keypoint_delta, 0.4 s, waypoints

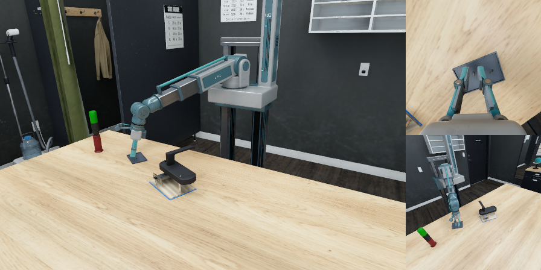R -363 579 1283, -24 97 -4, -16 0 99, 18. Base. Camera 1378, -1 35 93, 100 2 0

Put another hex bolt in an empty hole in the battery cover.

R501518501499499506501499494 B500500500
